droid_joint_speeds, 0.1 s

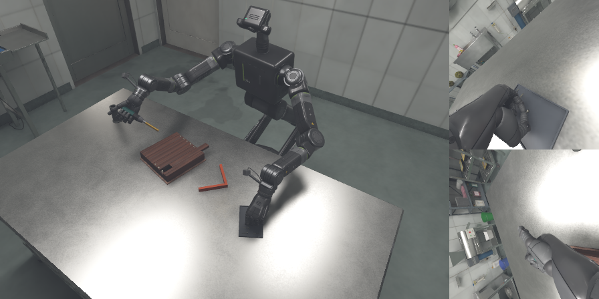R joints 71 21 -29 71 29 -63 158, 796 -209 241, 88 47 3, 26 -43 -86, 0, tips 65 95 80, 22 43 70, 5 42 71, -11 40 70, -29 46 72. L joints 60 48 -36 62 49 -61 14, 652 480 -1, 0 0 -100, -98 -21 0, 0, tips 18 -40 106, 19 -53 108, 7 -43 68, -10 -40 61, -21 -40 55. Torso joints 190. Base. Camera 1242 891 1059, -53 -51 -68, -70 72 1

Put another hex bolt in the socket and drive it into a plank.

[0.00, 0.00, 0.00, 0.00, 0.00, 0.00, 0.00, 1.00, 0.000, 0.000, 0.000, 0.000, 0.000, 0.000, 0.000, 0.000, 0.000, 0.000, 0.000, 0.000, 0.000, 0.000, 0.000, 0.03, 0.00, 0.00, 0.01, 0.00, -0.04, 0.00, 1.00, -0.008, 0.016, 0.007, 0.000, 0.000, 0.000, 0.000, 0.000, -0.010, 0.000, 0.000, 0.000, 0.000, -0.005, -0.015, 0.000, 0.000, 0.000, 0.00]
